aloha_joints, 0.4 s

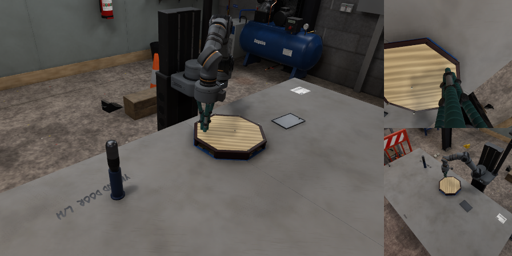R joints -11 65 33 82 -22 78 -69, 451 -304 87, -1 1 -100, -12 -99 -1, 6. Torso joints 609. Base. Camera 1183 -1043 715, -63 58 -52, 66 75 4
[-0.185, 1.135, 0.570, 1.435, -0.385, 1.353, -1.205, 0.05, 0.609, 0.000, 0.000, 0.000]

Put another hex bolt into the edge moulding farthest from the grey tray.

[-0.134, 1.134, 0.646, 1.382, -0.369, 1.313, -1.206, 0.05, 0.608, 0.000, 0.000, 0.000]
